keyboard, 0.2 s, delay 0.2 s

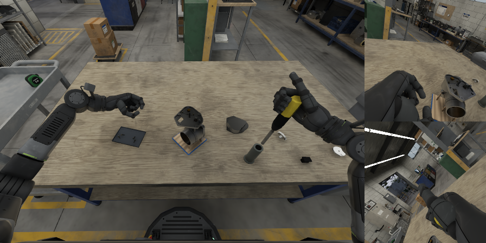R 253 284 313, -97 1 25, 25 -1 97, 0, tips 66 95 80, 22 46 75, 5 45 75, -11 44 75, -29 47 75. L -167 447 411, 78 56 -29, -35 0 -94, 6, tips 18 -32 106, 18 -63 107, 6 -43 74, -10 -40 66, -21 -39 60. Base. Head 0 50. Camera 1410, 0 78 63, 100 0 0

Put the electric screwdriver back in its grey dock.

R> a1
